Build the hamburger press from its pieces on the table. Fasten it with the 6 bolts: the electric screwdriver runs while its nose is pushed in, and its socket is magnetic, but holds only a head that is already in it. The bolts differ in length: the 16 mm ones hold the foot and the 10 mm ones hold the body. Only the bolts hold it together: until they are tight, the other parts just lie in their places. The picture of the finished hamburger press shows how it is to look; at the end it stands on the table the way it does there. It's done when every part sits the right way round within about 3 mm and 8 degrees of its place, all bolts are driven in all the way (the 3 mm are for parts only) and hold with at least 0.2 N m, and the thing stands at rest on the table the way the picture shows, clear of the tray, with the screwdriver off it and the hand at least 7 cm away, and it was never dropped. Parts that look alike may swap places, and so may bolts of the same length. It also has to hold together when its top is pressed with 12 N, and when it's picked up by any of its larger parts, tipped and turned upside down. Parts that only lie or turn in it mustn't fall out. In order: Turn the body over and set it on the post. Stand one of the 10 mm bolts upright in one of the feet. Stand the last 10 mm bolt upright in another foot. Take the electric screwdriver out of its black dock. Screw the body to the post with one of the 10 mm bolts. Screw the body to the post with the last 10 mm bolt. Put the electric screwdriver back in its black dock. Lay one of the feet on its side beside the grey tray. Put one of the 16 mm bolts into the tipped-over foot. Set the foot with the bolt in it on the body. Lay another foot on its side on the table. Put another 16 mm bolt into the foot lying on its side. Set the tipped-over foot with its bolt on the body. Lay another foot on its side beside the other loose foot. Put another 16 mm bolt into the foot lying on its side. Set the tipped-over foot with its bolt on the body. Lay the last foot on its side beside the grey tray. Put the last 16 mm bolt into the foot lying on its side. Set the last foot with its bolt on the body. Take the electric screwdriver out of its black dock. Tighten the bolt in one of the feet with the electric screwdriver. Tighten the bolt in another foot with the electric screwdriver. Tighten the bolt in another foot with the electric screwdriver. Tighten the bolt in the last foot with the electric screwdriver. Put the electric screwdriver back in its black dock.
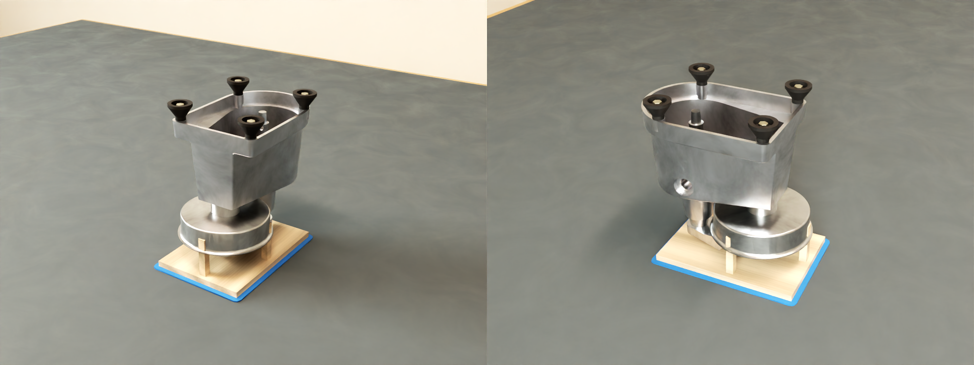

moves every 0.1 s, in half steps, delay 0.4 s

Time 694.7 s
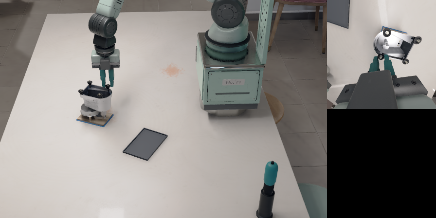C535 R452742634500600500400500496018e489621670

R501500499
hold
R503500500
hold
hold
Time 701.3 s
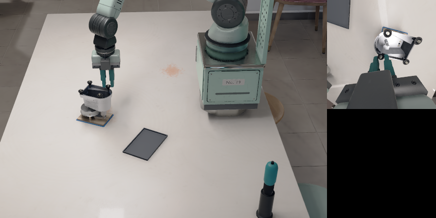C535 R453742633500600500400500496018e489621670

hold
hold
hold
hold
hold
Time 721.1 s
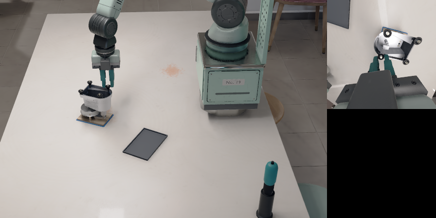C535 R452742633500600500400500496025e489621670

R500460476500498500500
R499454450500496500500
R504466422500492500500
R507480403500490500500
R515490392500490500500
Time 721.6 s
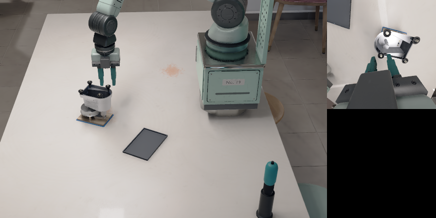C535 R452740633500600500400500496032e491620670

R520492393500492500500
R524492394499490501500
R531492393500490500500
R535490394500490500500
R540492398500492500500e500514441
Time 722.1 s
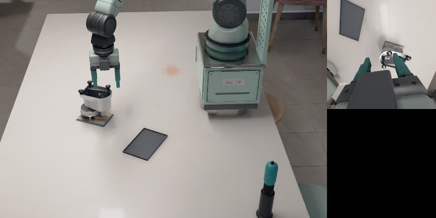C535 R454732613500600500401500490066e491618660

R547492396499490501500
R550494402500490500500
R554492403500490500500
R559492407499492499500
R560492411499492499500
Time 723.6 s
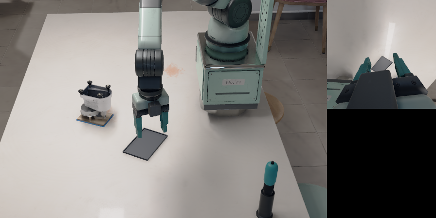C535 R496726541500600500406500466066e502627611

R598492447500492500500
R600492454500492500500
R602492458500492500500
R600494462500492500500
R608494463499492499500e552518461
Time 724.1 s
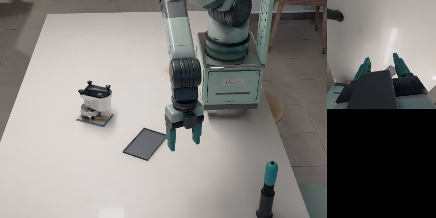C535 R519724525500600500409500460066e512630598

R609494467499492499500
R609494473500492500500
R609494476500492500500
R603496480500494500500
R584508485500494500500
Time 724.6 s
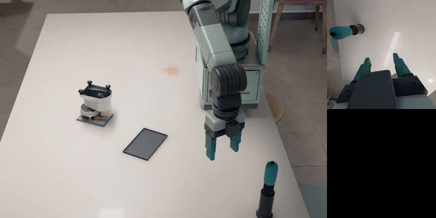C535 R545722514500600500412500453066e526634587

R559526489
R532534492
R513530495
R500520497
hold
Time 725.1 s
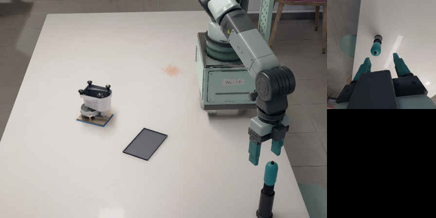C535 R572722508500600500415500448066e541638579

hold
hold
hold
hold
hold
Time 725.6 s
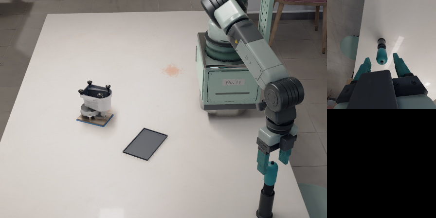C535 R576728507500600500415500447066e544642577

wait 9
R500502500
R500510500
R500524500
R500540500
R497552500
R499554501e494530489
R500548500
R500532500
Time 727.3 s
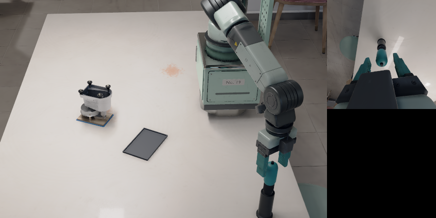C535 R576731507500600500415500447066e544643576

R500516500
R500506500
hold
hold
hold
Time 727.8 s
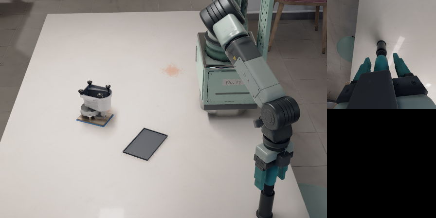C535 R575742507500600500415500447066e544649574

hold
R500500500500498500460
R500500500500498500460
R500500500500500500460
R500500500500502500460
R500500500500500500465
hold
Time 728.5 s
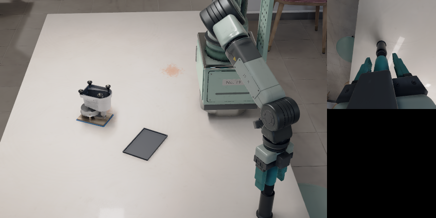C535 R575743507500600500416500446054e544650574

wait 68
R500498500
R500484500
R499462501
R499430501
R499406501
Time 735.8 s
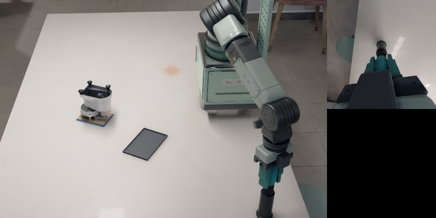C535 R575743507500600500416500446035e544650574

R494396503500502500500
R483404506500504500500
R461432516500510500500
R435454527500516500500
R411478538500522500500e439460542
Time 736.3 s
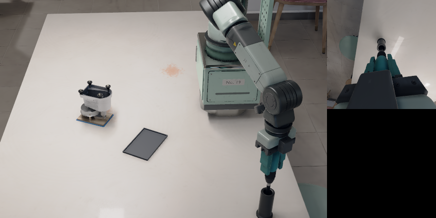C535 R575727507500600500415500447035e543643576

R404488539500524500500
R398492545500524500500
R403492549500524500500
R403492552500524500500
R404492551501526501500
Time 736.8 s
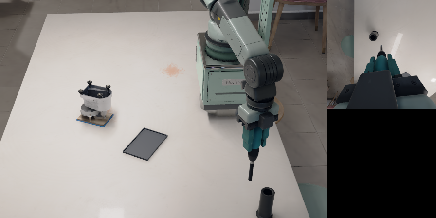C535 R560714513500600500409500458035e535631585

R403492555501526501500
R406492558500524500500
R406492560500524500500
R409492560500524500500
R410492562500524500500e467482554
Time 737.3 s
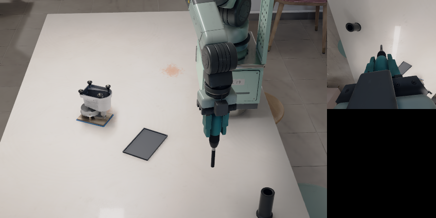C535 R535713526500600500402500479035e523621598

R411492564501526499500
R415492566500526500500
R415492569501524501500
R416490570501524501500
R417490573500526500500
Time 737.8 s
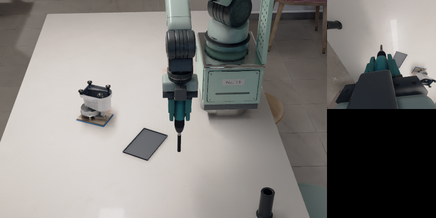C535 R511711542500600499400500501035e514614613

R421492574500526500500
R421492577500526500500
R425492578500524500500
R427492579500526500500
R428492581501526501500
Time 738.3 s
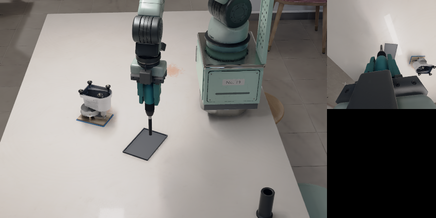C535 R490709560500600499403500523035e509610626

R428492581501526501500
R428492586501526499500
R431490586500526500500
R431490589500528500500
R436490588500526500500e489500544
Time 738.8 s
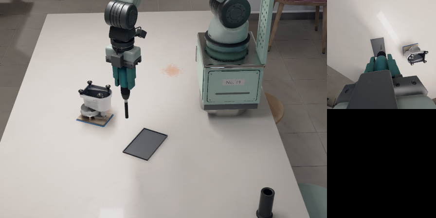C535 R471708580500600500411500545035e507607639

R437492589500526500500
R444492584501526501500
R457494567501520501500
R472498545500514500500
R485500525
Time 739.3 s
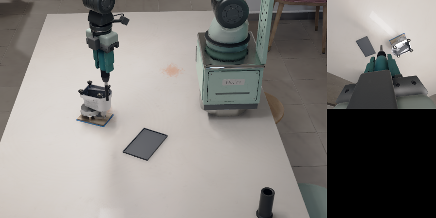C535 R453706603500600500424500565035e505606650

hold
hold
hold
hold
hold
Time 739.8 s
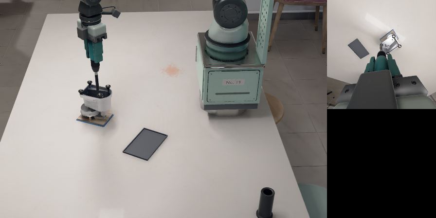C535 R445705615500600500433500574035e504606656

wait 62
R500500500
R501502501
R501506501
R503508503
R504508504
R504508504
R503508503
R501508501
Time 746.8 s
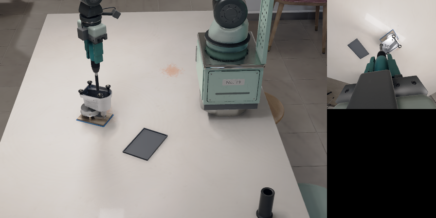C535 R445706615500600500433500574035e503607656

R501508501
hold
R501504499
hold
R500504500
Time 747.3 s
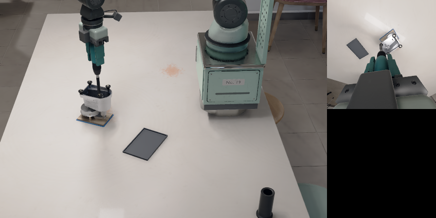C535 R446709616500600500433500574035e503607656

hold
R500504500
R500498500
hold
hold
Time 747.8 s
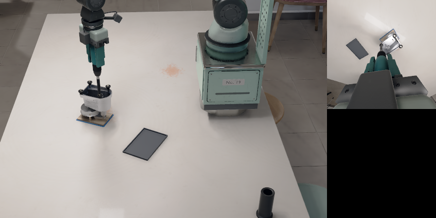C535 R446710616500600500433500574035e502607656

hold
hold
hold
hold
hold
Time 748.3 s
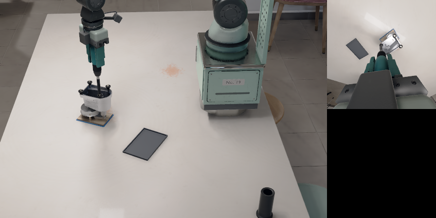C535 R446710616500600500433500574035e502607656

hold
hold
hold
hold
hold
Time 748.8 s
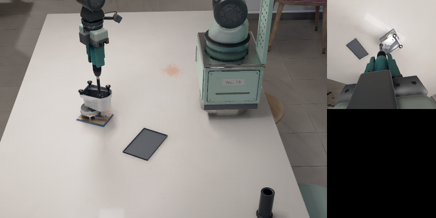C535 R446710616500600500433500574035e502607656

hold
hold
hold
hold
hold
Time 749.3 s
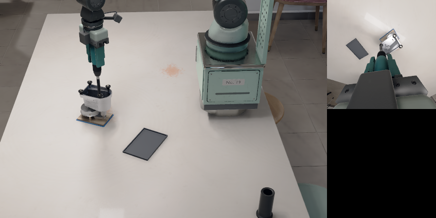C535 R446710616500600500433500574035e502607656

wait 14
R500500500
hold
R500502500
R501504499
R503506500
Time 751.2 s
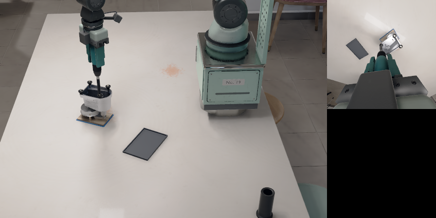C535 R446710616500600500433500574035e502607656

R501506501
R499506501
R500508500
R500508500
R500508500
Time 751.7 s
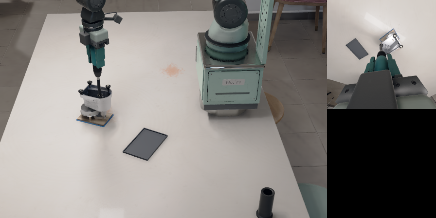C535 R447711616500600500433500574035e502608656

R500508500
R500508500
R500508500
hold
hold
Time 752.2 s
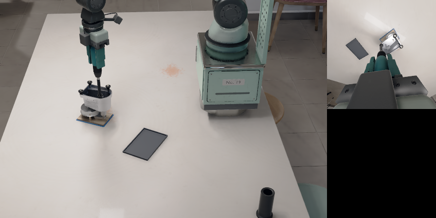C535 R447711616500600500433500574035e502608656

R500508500
hold
R500508500
hold
R500508500
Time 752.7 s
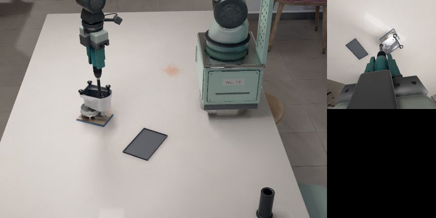C535 R447712616500600500433500574035e502608656

hold
R500508500
hold
R500508500
hold
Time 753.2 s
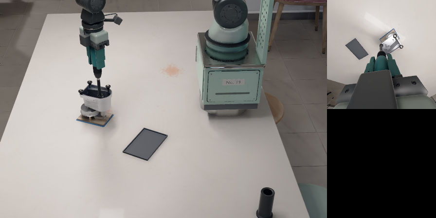C535 R447712616500600500433500574035e502608656

R500510500
hold
hold
hold
R499508501
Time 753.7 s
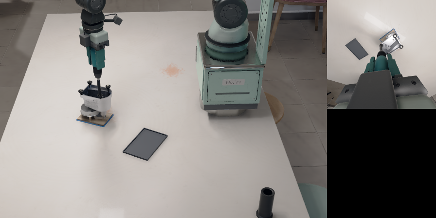C535 R447712616500600500433500574035e501608656

R499510501
hold
hold
hold
R501510501
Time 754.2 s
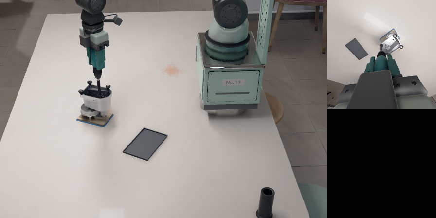C535 R447712616500600500433500574035e501608656

hold
R500510500
hold
hold
R500510503
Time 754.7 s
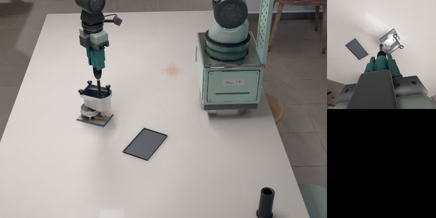C535 R447713616500600500433500574035e501608656

hold
R501510501
R500510500
hold
hold
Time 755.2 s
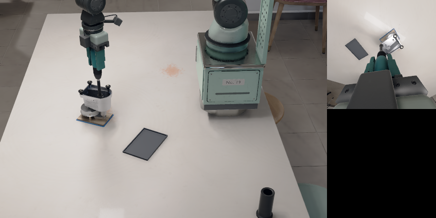C535 R447713616500600500433500574035e501608656

hold
hold
hold
hold
hold
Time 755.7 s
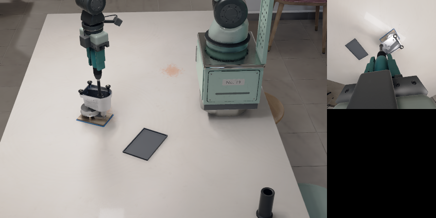C535 R447713616500600500433500574035e501608656

hold
hold
hold
hold
hold
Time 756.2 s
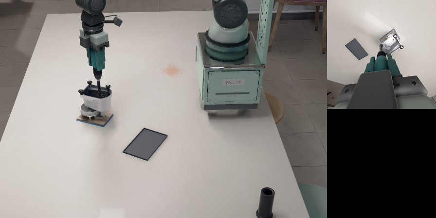C535 R447713616500600500433500574035e501609656

hold
hold
hold
hold
hold
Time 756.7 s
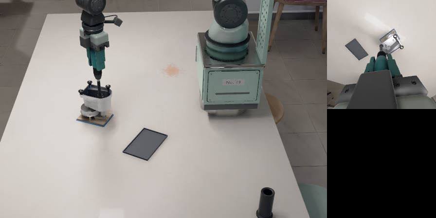C535 R447713616500600500433500574035e501608656

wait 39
R501502501
R500490503
R503478508
R509466522
R514460540
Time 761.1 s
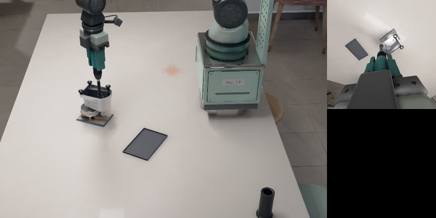C535 R447713616500600500433500574035e501608656

R519474556
R519490556
R514496543
R510498528
hold
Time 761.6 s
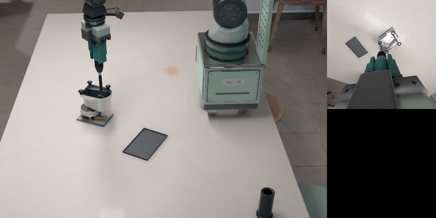C535 R448707620500600500433500574035e506605658

hold
hold
hold
hold
hold
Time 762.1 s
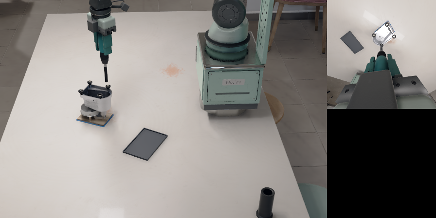C535 R452706630500600500433500574035e511601663

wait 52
R501502501
R503504503
R503508503
R503508503
R503508503
R500508503
R499508501
R500506500
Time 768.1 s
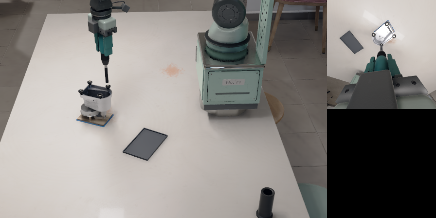C535 R452708630500600500433500574035e510602663

hold
R500502500
R500504500
R500504500
R500498500
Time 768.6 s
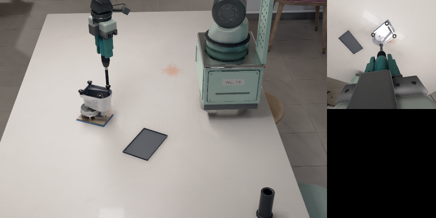C535 R452710631500600500433500574035e509602663

hold
hold
hold
hold
hold
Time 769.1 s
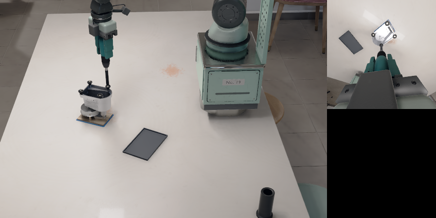C535 R452710631500600500433500574035e509603663

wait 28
R501500501
hold
R500500503
R500502503
R501504501
R501506501
R501508501
R500510503
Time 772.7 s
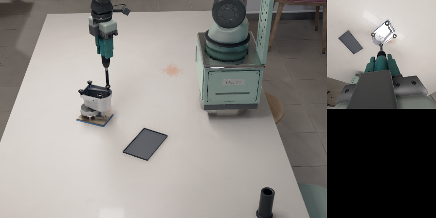C535 R452710631500600500433500574035e509602663

R500510503
R502510504
R502510504
hold
R502510507
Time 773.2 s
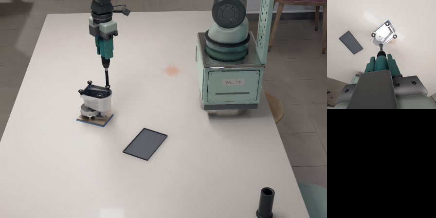C535 R452711630499600499433501574035e509603663

hold
hold
hold
hold
R502508507
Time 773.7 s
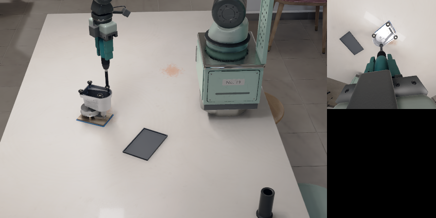C535 R452711630499600497433501574035e509603663

R502510507
hold
R503510506
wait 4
R502512507
hold
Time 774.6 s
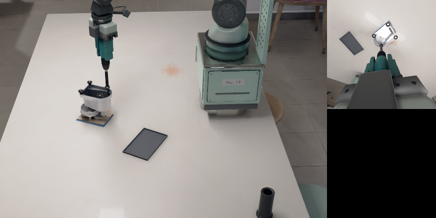C535 R452712630499600497433501574035e509603663

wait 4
R502514507
hold
hold
R505516507
hold
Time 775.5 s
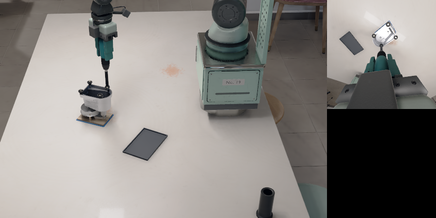C535 R452712630499600497433502574035e508603663

R500498500500500500500
hold
hold
hold
hold
hold
